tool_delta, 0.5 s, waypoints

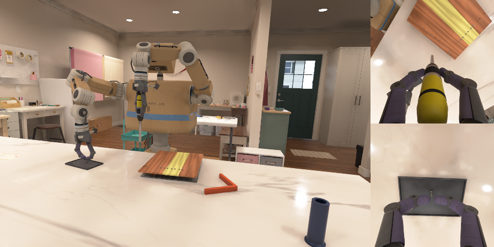R -464 357 1033, 5 99 9, 90 -1 -43, 7, tips 0 -12 130, 0 11 131. L -199 119 1004, -1 100 -1, 51 -1 -86, 25, tips 0 21 146, 0 -21 146. Base. Camera 378, 1 16 99, 100 -4 0

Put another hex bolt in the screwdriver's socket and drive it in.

R497499507501500495501t500501500i500500500 L500500499500500500485t500478491i500534482
